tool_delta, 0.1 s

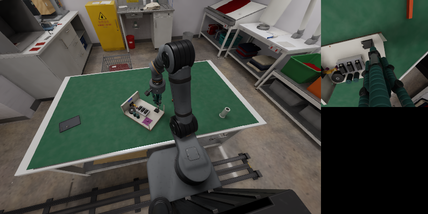R -17 626 513, 1 100 0, 100 -1 -6, 30. Base. Camera 773, 0 80 60, 100 0 0

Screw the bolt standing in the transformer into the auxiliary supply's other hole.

R500500503500500500471
